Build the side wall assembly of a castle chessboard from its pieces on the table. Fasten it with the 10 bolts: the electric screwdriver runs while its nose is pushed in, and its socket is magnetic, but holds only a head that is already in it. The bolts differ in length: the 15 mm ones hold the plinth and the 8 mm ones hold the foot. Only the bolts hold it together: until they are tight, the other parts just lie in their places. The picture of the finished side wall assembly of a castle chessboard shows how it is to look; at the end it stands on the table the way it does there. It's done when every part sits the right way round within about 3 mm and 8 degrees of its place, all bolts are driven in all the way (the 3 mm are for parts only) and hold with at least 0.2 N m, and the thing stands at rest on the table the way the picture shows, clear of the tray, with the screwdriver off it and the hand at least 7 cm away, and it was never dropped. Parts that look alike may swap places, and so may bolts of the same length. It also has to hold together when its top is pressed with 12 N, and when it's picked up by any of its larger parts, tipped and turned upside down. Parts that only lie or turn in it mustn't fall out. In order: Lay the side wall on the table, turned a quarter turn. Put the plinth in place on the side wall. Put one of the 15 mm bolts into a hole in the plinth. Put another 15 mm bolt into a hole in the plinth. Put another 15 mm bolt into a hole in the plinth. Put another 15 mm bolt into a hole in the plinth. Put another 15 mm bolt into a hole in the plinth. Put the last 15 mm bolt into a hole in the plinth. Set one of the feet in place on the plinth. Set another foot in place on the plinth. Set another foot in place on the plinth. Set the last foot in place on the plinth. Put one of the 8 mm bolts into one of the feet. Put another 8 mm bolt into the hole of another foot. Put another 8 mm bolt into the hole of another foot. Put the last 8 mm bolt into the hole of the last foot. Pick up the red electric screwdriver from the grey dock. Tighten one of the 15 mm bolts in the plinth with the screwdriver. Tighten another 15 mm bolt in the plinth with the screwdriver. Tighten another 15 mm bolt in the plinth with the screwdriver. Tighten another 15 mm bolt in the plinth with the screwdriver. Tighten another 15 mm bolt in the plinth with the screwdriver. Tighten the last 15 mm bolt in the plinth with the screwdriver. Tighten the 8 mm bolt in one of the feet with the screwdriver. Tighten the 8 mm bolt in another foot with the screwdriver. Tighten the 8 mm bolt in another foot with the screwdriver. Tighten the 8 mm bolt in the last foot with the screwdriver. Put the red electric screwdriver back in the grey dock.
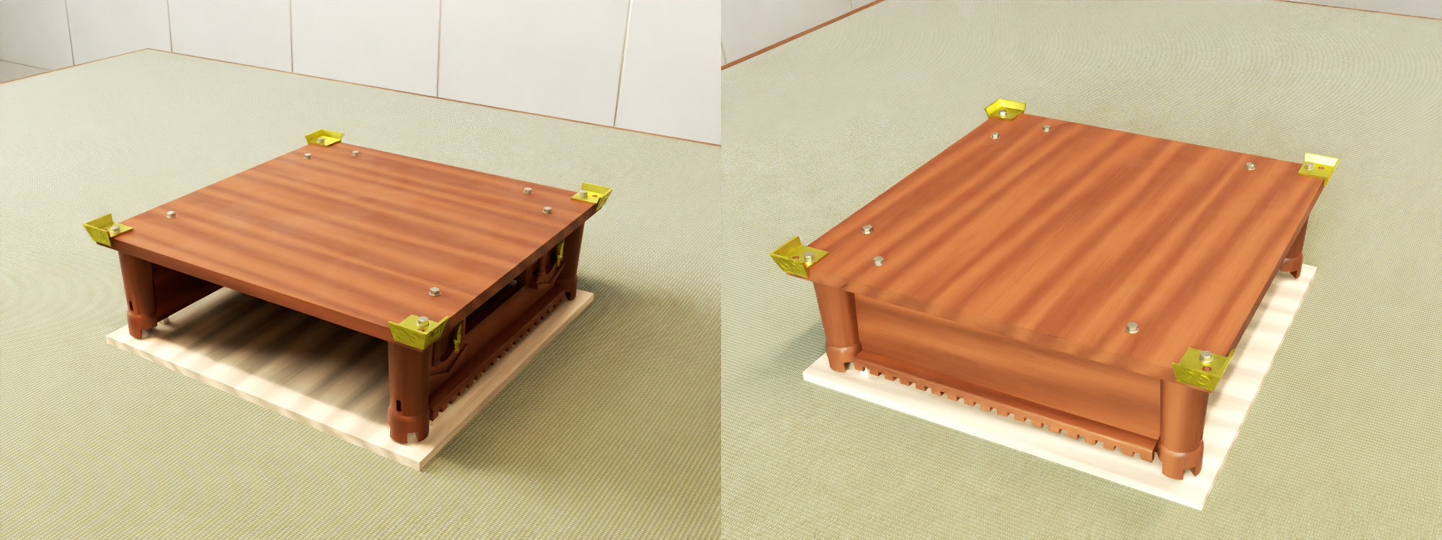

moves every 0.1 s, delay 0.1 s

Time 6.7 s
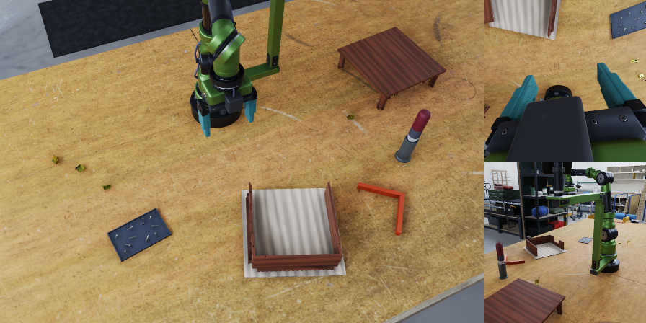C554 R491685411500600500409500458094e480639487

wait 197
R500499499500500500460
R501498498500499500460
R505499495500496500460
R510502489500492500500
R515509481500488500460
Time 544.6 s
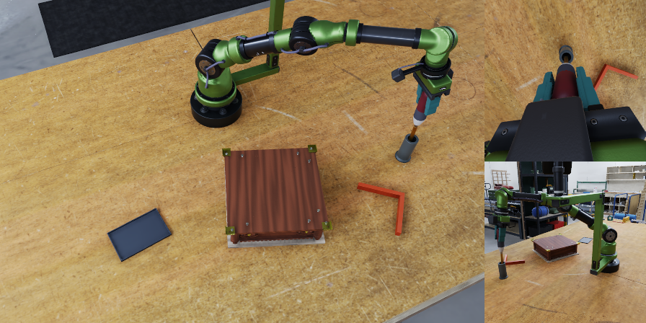C554 R623713454520598501525496403034e538673475

R470478492500504500500
R460483489501506502500
R453487486501507502500
R451490485501507502500
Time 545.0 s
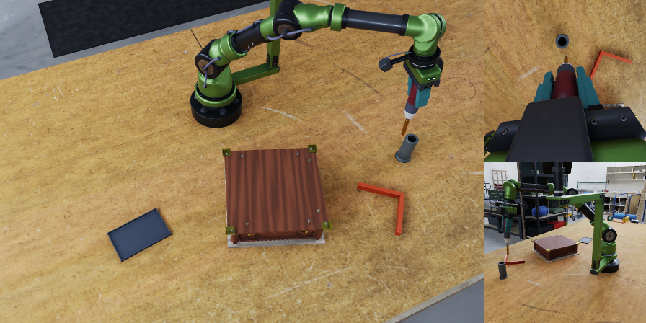C554 R611704450521598500519495402034e525660474

R450493484501507502500
R449496484501508502500
R450496484501508503500
R452496485501507503500
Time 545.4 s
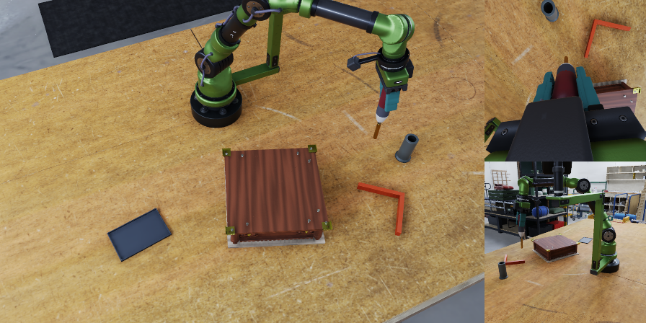C554 R589701443519598499508497400034e507648477

R452497485501507502500
R451499484501508502500
R451502483501507502500
R454504484501507502500
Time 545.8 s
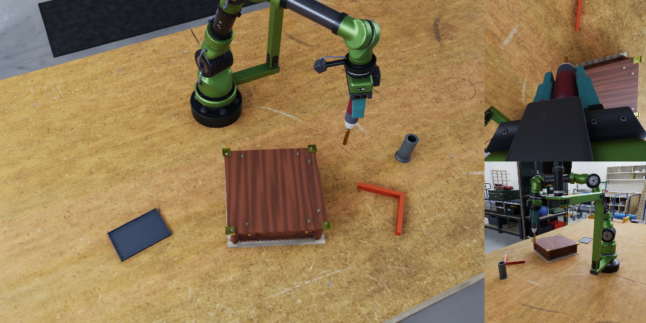C554 R568700436516599498497498400034e495642482

R462507488501506502500
R472510492501504501500
R484511496
R494510499500501501500
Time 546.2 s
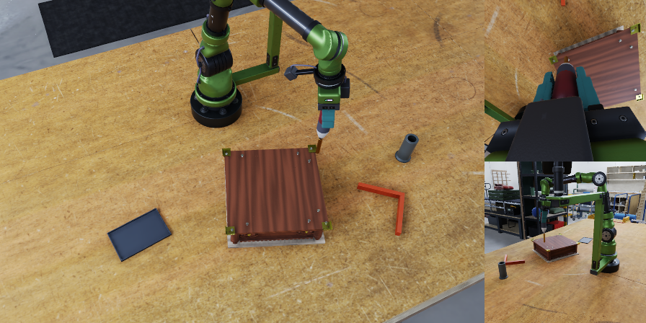C554 R551703431514599498488500401034e488640487

R499508500
R500505499
R500502500
hold
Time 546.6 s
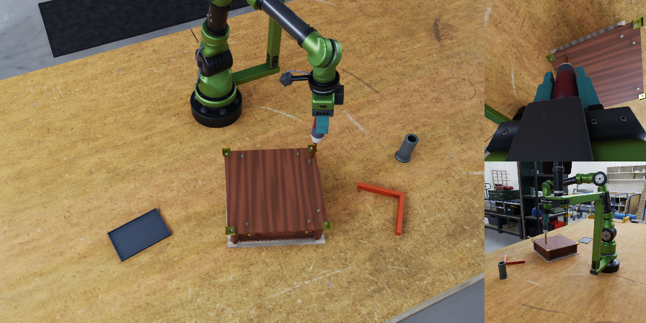C554 R550707431513599498487500401034e488640487

hold
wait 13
R500500500
R499501500
R498503501
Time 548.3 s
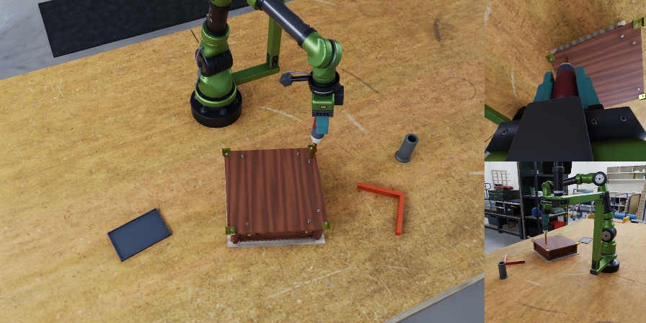C554 R550708431513599498487500401034e488640487

R497504502499500499500
R497504502
R498504501
R499504500
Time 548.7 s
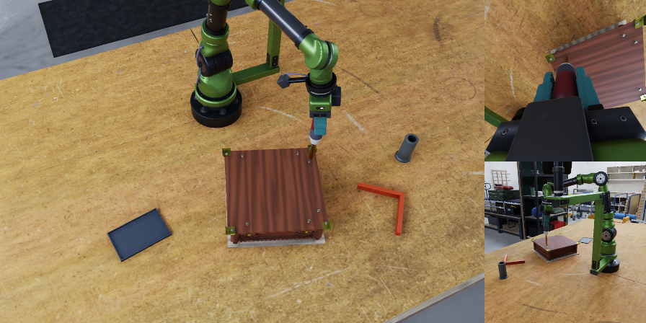C554 R549710431514599497488499401034e487639488

R500503500
R500502500
R500502500
R499502500
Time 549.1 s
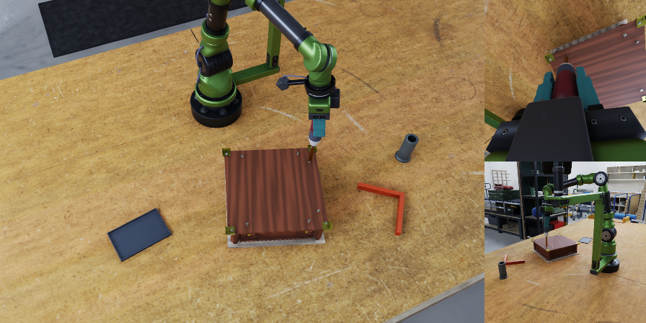C554 R549711431514599497487499401034e488640488

R499501501
R499501501
R499502501
hold
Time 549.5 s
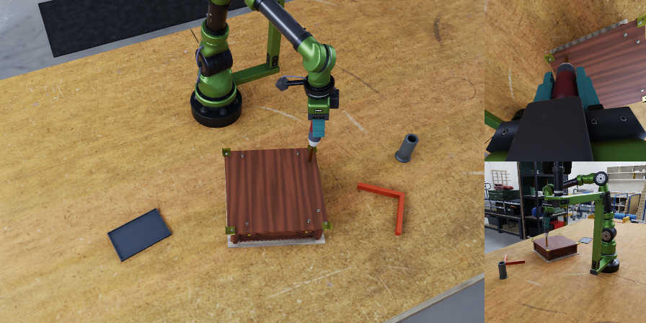C554 R548712431515599497487499401034e487639488

R499503501
hold
hold
hold
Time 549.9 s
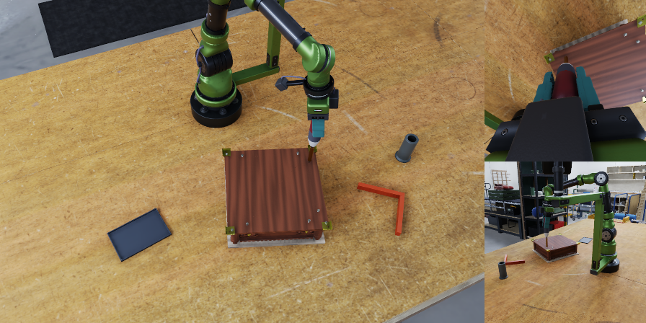C554 R548712431515599497487498401034e487639488

hold
hold
hold
R499503501
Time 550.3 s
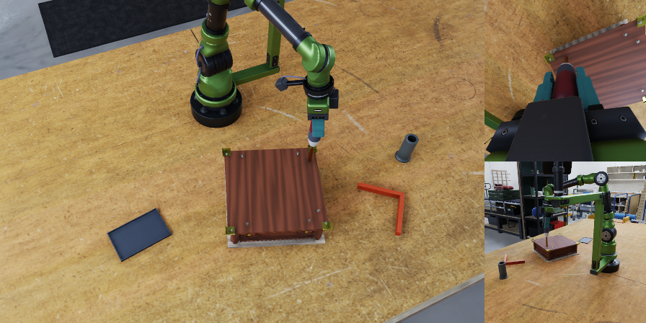C554 R548712431515599497487498401034e487639488

R499504501
hold
R500504501
hold
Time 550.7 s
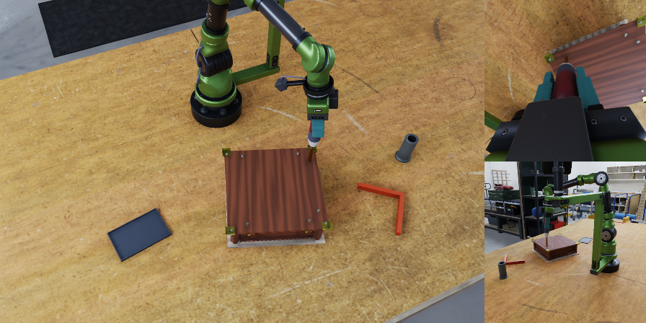C554 R548712431515599496488498401034e487639489

R500504501
hold
R499504501
hold
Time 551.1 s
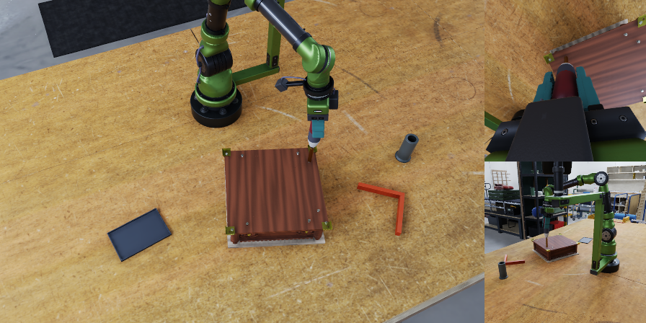C554 R548713432515599496487498401034e487639488

hold
R500504501
hold
hold
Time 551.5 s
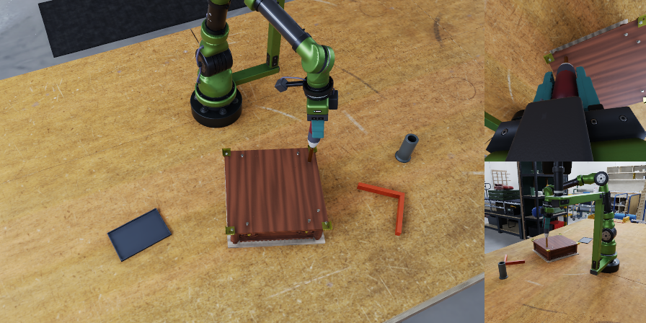C554 R548713432515599496487498401034e487639488

hold
R499504501
hold
R499504501
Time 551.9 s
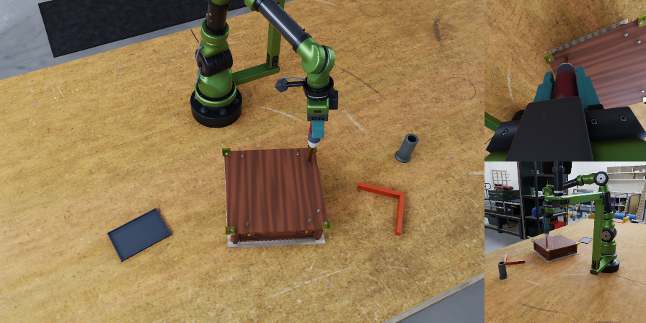C554 R548713432515599496488498401034e487639488

R500504501
hold
R500504501
hold
